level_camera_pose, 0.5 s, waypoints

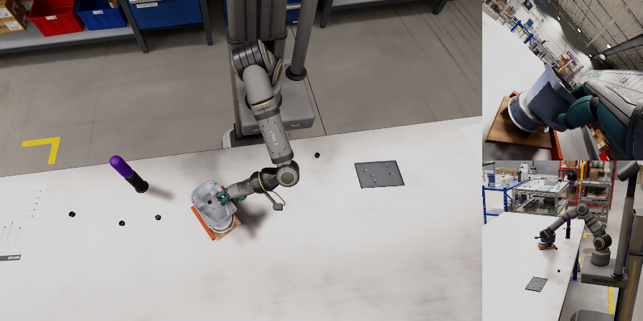R -79 783 261, -49 87 -9, -86 -49 -14, 4, tips 13 31 104, 19 47 105, 4 49 104. Base. Camera 870, -4 89 46, 100 4 0
R480696315451587491414451486004t500500500i500500500m500500500 B500500500

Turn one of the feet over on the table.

R480696315451587491414450486035t500484500i500516500m500515501
